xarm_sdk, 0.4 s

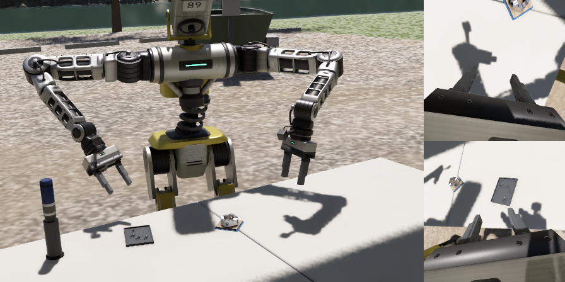R 325 -316 877, 59 39 -70, 41 -90 -15, 57. L 472 194 884, 4 -20 -98, -99 -17 0, 72. Base. Camera 1839 -477 1435, -92 28 -27, 30 95 -3
right.set_servo_cartesian([325.1, -316.0, 877.1, -167.7, -43.9, 16.0])
right.set_gripper_position(441)
left.set_servo_cartesian([471.5, 193.6, 884.4, -180.0, -11.8, -80.2])
left.set_gripper_position(558)
base.move(0.0, 0.0, 0.0)

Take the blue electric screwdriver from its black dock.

right.set_servo_cartesian([314.6, -340.0, 881.4, -167.6, -47.9, 16.9])
right.set_gripper_position(427)
